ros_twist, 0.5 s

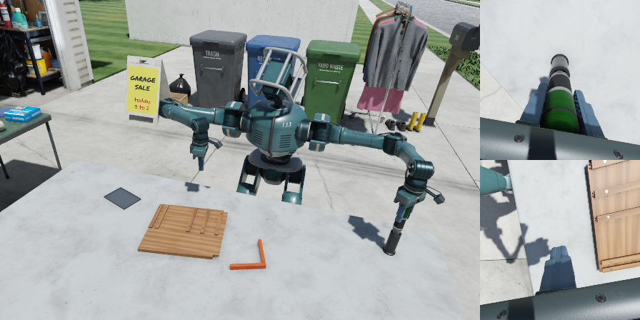R 350 -270 175, 0 0 -100, 98 17 0, 0. L 426 558 179, 0 0 -100, 71 -70 0, 35. Base. Camera 1465 190 930, -83 -21 -51, -27 96 4

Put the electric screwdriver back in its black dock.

right_twist: {linear: {x: 0.000, y: 0.000, z: 0.000}, angular: {x: 0.00, y: 0.00, z: 0.00}}
right_gripper: {position: 0.000}
left_twist: {linear: {x: 0.000, y: 0.000, z: -0.010}, angular: {x: 0.00, y: 0.00, z: 0.00}}
left_gripper: {position: 0.000}
cmd_vel: {linear: {x: 0.000, y: 0.000}, angular: {z: 0.000}}
